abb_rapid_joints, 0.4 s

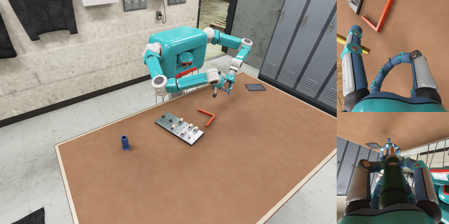R joints 67 40 -46 87 -65 75 65, 467 -45 246, -23 73 -64, -93 4 38, 28, tips 0 -21 122, 22 0 122, 0 20 123, -19 0 122. L joints 61 57 -67 117 -102 46 -108, 428 86 120, 16 -62 -76, -99 -8 -14, 0, tips 0 5 111, 75 0 122, 0 -6 111, -85 0 118. Torso joints 413. Base. Camera 1071 -954 895, -60 48 -65, 63 78 0
T_ROB_R: MoveAbsJ [67.3,40.5,-46.0,87.0,-65.5,75.5,65.2], vmax, fine, tool0;
T_ROB_R: g_MoveTo 27.6;
T_ROB_R: Set_thumb [0.0,-21.4,121.5];
T_ROB_R: Set_index [21.6,0.0,122.0];
T_ROB_R: Set_middle [0.0,19.6,123.0];
T_ROB_R: Set_ring [-19.3,0.0,121.9];
T_ROB_L: MoveAbsJ [61.2,56.5,-67.5,116.9,-101.9,45.6,-107.8], vmax, fine, tool0;
T_ROB_L: g_MoveTo 0.0;
T_ROB_L: Set_thumb [0.0,4.9,110.6];
T_ROB_L: Set_index [75.5,0.0,122.2];
T_ROB_L: Set_middle [0.0,-6.0,110.7];
T_ROB_L: Set_ring [-84.7,0.0,117.7];
Set_torso [412.7];
Set_base [0.0,0.0,0.0];

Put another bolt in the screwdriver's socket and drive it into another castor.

T_ROB_R: MoveAbsJ [67.3,40.3,-45.8,87.0,-65.8,75.9,62.9], vmax, fine, tool0;
T_ROB_R: g_MoveTo 12.8;
T_ROB_R: Set_thumb [0.0,9.6,100.5];
T_ROB_R: Set_index [-21.4,-5.0,84.0];
T_ROB_R: Set_middle [1.0,-21.3,88.0];
T_ROB_R: Set_ring [20.6,-6.0,87.9];
T_ROB_L: MoveAbsJ [63.4,54.2,-66.9,115.2,-101.3,47.1,-106.4], vmax, fine, tool0;
T_ROB_L: Set_thumb [0.0,0.1,106.6];
T_ROB_L: Set_index [75.9,0.0,121.9];
T_ROB_L: Set_middle [0.0,3.1,103.5];
T_ROB_L: Set_ring [-84.6,0.0,118.1];
